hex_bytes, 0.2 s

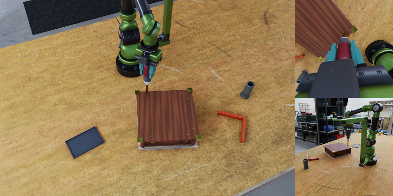R 6 846 734, -6 99 -10, -88 0 48, 33. Camera 1097, 1 81 58, 100 -1 0

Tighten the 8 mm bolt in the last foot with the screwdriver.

7ED7F983F800800800C19
